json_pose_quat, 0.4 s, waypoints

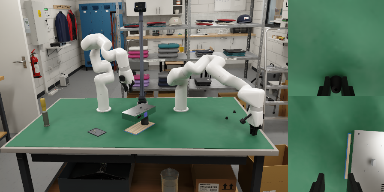R 326 -66 271, -16 10 -98, 51 86 0, 34. L 516 775 32, 0 0 -100, -94 -35 0, 16. Camera 2058 201 797, -94 -8 -32, -8 100 -3
{"right": {"position": [0.326, -0.066, 0.271], "rotation": [0.088, -0.262, -0.961, -0.026], "gripper": 0.034}, "left": {"position": [0.516, 0.775, 0.032], "rotation": [0.000, 0.821, -0.570, -0.002], "gripper": 0.016}}

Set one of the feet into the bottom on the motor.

{"right": {"position": [0.347, -0.066, 0.278], "rotation": [0.231, -0.367, -0.895, -0.099]}, "left": {"position": [0.507, 0.744, 0.146], "rotation": [0.034, 0.812, -0.581, 0.049], "gripper": 0.009}}
